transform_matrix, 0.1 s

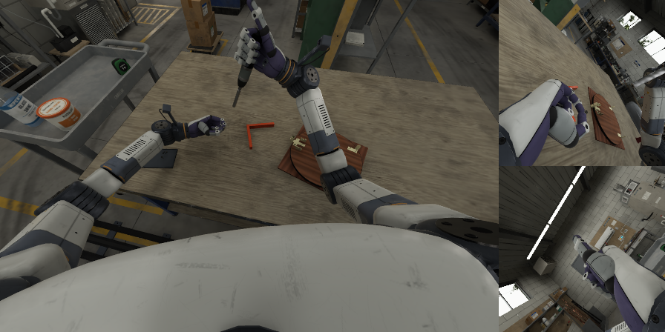R 529 -35 426, -53 76 37, 84 42 34, 0, tips 68 94 80, 22 36 66, 6 32 59, -11 29 56, -27 36 68. L 561 26 121, -48 -88 -8, -87 46 15, 0, tips 18 -40 106, 19 -52 108, 6 -44 66, -10 -42 59, -22 -41 53. Base. Camera 116 -9 607, 49 -6 -87, -13 -99 0
right matrix: -0.101 0.842 -0.529 0.529 -0.491 0.421 0.763 -0.035 0.865 0.337 0.371 0.426; gripper: 0.000; thumb: 0.068 0.094 0.080; index: 0.022 0.036 0.066; middle: 0.006 0.032 0.059; ring: -0.011 0.029 0.056; little: -0.027 0.036 0.068
left matrix: 0.099 -0.874 -0.476 0.561 -0.140 0.462 -0.876 0.026 0.985 0.153 -0.076 0.121; gripper: 0.000; thumb: 0.018 -0.040 0.106; index: 0.019 -0.052 0.108; middle: 0.006 -0.044 0.066; ring: -0.010 -0.042 0.059; little: -0.022 -0.041 0.053
base: 0.000 0.000 0.000

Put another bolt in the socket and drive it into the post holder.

right matrix: -0.104 0.841 -0.531 0.528 -0.489 0.421 0.764 -0.035 0.866 0.339 0.367 0.427; thumb: 0.064 0.096 0.080; index: 0.022 0.037 0.063; middle: 0.005 0.036 0.056; ring: -0.011 0.031 0.052; little: -0.027 0.037 0.065
left matrix: 0.120 -0.882 -0.456 0.562 -0.125 0.443 -0.888 0.019 0.985 0.164 -0.057 0.122; thumb: 0.018 -0.042 0.105; index: 0.019 -0.050 0.107; ring: -0.010 -0.041 0.059; little: -0.021 -0.040 0.054
